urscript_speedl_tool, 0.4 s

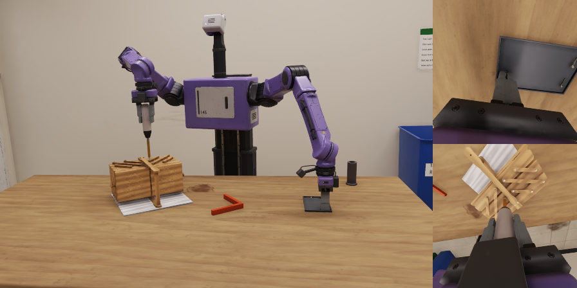R -296 242 1613, 0 100 0, -99 0 15, 36. L 376 549 1364, 2 100 -1, 21 0 98, 2. Base. Camera 1324, -1 21 98, 100 4 0

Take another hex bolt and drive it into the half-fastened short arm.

speedl(in_tool([0.000, -0.002, 0.013, 0.00, 0.00, 0.00]), a=5) # right
rq_move(251) # right
speedl(in_tool([0.000, 0.000, 0.000, 0.00, 0.00, 0.00]), a=5) # left
rq_move(255) # left
set_base([0.000, 0.000, 0.000])
